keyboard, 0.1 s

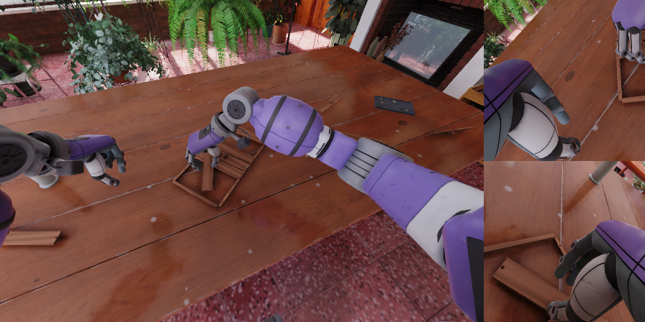R -105 438 355, -1 100 6, -100 -1 -8, 28, tips 15 25 125, 24 69 125, 6 69 125, -10 40 66. L -280 349 253, 0 100 0, -3 0 -100, 10, tips 15 -29 125, 15 -64 125, 6 -43 74, -10 -40 66. Base. Head -23 50. Camera 480, 0 77 64, 100 0 0

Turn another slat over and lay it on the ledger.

R> d1 f3 z7 thumb 0 -5 0 index 0 4 0 middle 0 4 0 L> x1
